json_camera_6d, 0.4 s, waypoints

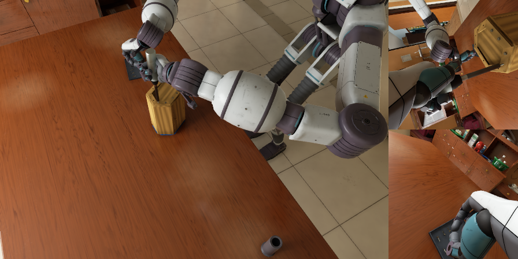R -275 -302 1314, -2 54 84, -75 -57 34, 0, tips 24 46 134, 28 70 136, 9 54 93. L -197 -170 922, -91 21 35, -6 78 -62, 0, tips 84 -118 98, 31 -44 89, 7 -40 74. Base. Camera 1008, 1 -55 -83
{"right": {"position": [-0.275, -0.302, 1.314], "rotation": [-0.660, 0.626, -0.415, -0.751, -0.566, 0.342], "gripper": 0.000, "thumb": [0.024, 0.046, 0.134], "index": [0.028, 0.070, 0.136], "middle": [0.009, 0.054, 0.093]}, "left": {"position": [-0.197, -0.170, 0.922], "rotation": [0.403, 0.588, 0.701, -0.062, 0.782, -0.620], "gripper": 0.000, "thumb": [0.084, -0.118, 0.098], "index": [0.031, -0.044, 0.089], "middle": [0.007, -0.040, 0.074]}, "base": [0.000, 0.000, 0.000]}

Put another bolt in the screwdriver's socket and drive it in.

{"right": {"position": [-0.291, -0.317, 1.347], "rotation": [-0.859, 0.431, -0.278, -0.513, -0.726, 0.458], "gripper": 0.000, "thumb": [0.024, 0.046, 0.134], "index": [0.028, 0.070, 0.136], "middle": [0.008, 0.054, 0.093]}, "left": {"position": [-0.198, -0.170, 0.922], "rotation": [0.408, 0.586, 0.700, -0.062, 0.783, -0.619], "gripper": 0.000, "thumb": [0.083, -0.118, 0.098], "index": [0.031, -0.044, 0.084], "middle": [0.007, -0.045, 0.070]}, "base": [0.000, 0.000, 0.000]}
